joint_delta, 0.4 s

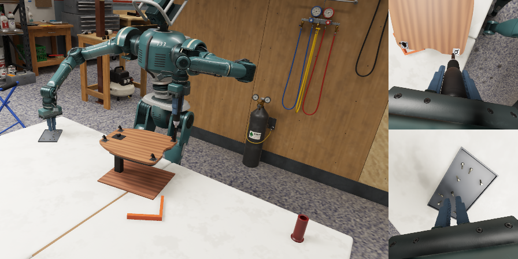R joints 54 58 -84 76 -103 62 -67, 450 -410 40, 0 0 -100, 100 -4 0, 12. L joints 94 78 -85 120 -85 97 -43, 369 344 336, 1 0 -100, -100 -8 -1, 35. Torso joints 481. Base. Camera 1405 1003 808, -80 -44 -41, -52 85 10

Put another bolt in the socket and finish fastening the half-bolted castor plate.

R484480498461502479490500 L495499496500495496500486 B500500500
